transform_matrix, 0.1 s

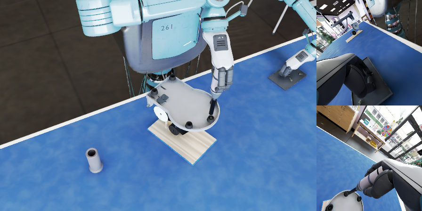R 516 -76 367, 2 1 -100, 94 -34 2, 27, tips 8 28 124, 25 69 125, 6 71 126. L 337 451 -2, -17 -3 -98, -15 99 0, 1, tips 18 -35 106, 18 -59 108, 6 -43 74. Base. Camera 963 -477 980, -56 28 -78, 44 90 0
right matrix: 0.343 0.939 0.024 0.516 0.939 -0.343 0.009 -0.076 0.017 0.019 -1.000 0.367; gripper: 0.027; thumb: 0.008 0.028 0.124; index: 0.025 0.069 0.125; middle: 0.006 0.071 0.126
left matrix: -0.974 -0.148 -0.173 0.337 -0.145 0.989 -0.027 0.451 0.175 -0.002 -0.985 -0.002; gripper: 0.001; thumb: 0.018 -0.035 0.106; index: 0.018 -0.059 0.108; middle: 0.006 -0.043 0.074
base: 0.000 0.000 0.000

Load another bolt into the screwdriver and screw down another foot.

right matrix: 0.343 0.939 0.024 0.515 0.939 -0.343 0.009 -0.075 0.016 0.020 -1.000 0.368; gripper: 0.012; thumb: 0.011 0.045 0.119; index: 0.023 0.062 0.123; middle: 0.006 0.062 0.122
left matrix: -0.974 -0.148 -0.174 0.336 -0.145 0.989 -0.028 0.451 0.176 -0.002 -0.984 -0.003; gripper: 0.000; thumb: 0.019 -0.040 0.103; index: 0.019 -0.054 0.105; middle: 0.006 -0.043 0.071
